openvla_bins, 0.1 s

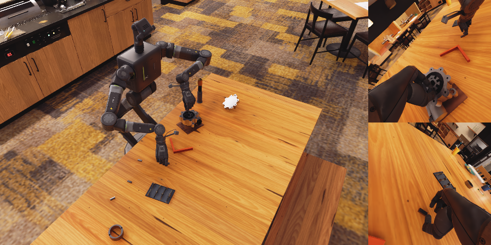R -117 254 1745, 2 74 67, 14 67 -73, 10, tips 17 29 106, 18 65 108, 6 43 74, -10 40 66, -21 39 60. L 20 -92 1943, -2 77 64, -47 -57 68, 0, tips 15 -35 124, 16 -56 126, 7 -45 64, -10 -42 57, -21 -41 52. Base. Camera 1383, -2 -74 -67

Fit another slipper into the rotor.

128 128 128 128 128 128 28 128 128 128 128 128 128 128 128 128 128 128 128 128 128 128 128 128 128 128 133 132 0 128 128 128 128 128 128 128 128 128 128 128 128 128 128 128 128 128 128
